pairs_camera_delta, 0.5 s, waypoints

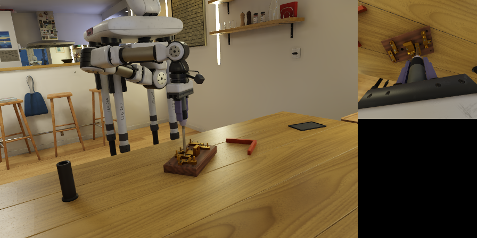R 12 -9 909, 7 97 24, -47 25 -85, 31. Base. Camera 399, -7 -97 -24

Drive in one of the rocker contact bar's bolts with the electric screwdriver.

position x=+0 y=+7 z=+2 grip=-31 | base forward=+0 left=+0 turn_left=+0.0
